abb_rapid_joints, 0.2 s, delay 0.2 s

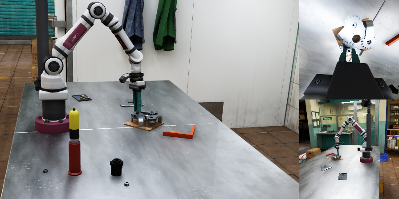R joints -5 33 112 -22 39 -16, 385 7 831, 5 -11 -99, 36 -93 12, 15. Camera -16 -1705 1391, 25 93 -28, 97 -25 4
MoveAbsJ [-5.3,33.4,111.7,-22.4,38.8,-15.7], vmax, fine, tool0;
g_MoveTo 15.4;

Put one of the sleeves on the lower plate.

MoveAbsJ [-5.4,33.8,112.0,-22.4,37.9,-15.1], vmax, fine, tool0;
g_MoveTo 7.0;
